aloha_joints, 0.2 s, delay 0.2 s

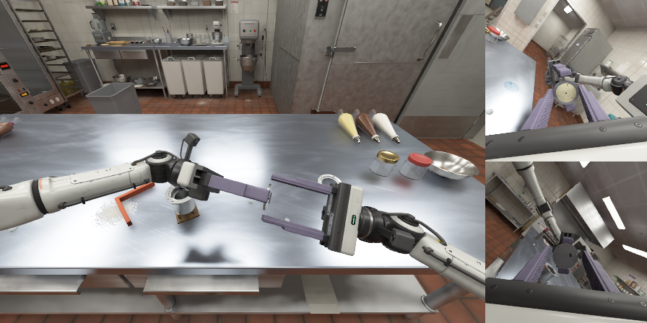R joints 21 58 -41 114 -14 40 -147, 409 -61 215, 17 97 20, 72 -26 65, 72. L joints 76 37 -92 86 -5 60 -53, 417 -44 213, -34 -94 -2, -61 21 76, 55. Torso joints 279. Base. Head 0 37. Camera 157 0 502, 79 0 -61, 0 -100 0
[1.319, 0.645, -1.598, 1.498, -0.095, 1.054, -0.916, 0.43, 0.375, 1.008, -0.724, 1.983, -0.246, 0.703, -2.572, 0.57, 0.279, 0.000, 0.000, 0.000, 0.000, 0.652]

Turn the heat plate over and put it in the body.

[1.319, 0.645, -1.598, 1.499, -0.095, 1.054, -0.916, 0.41, 0.338, 1.039, -0.691, 1.989, -0.222, 0.731, -2.588, 0.57, 0.279, 0.000, 0.000, 0.000, 0.000, 0.652]
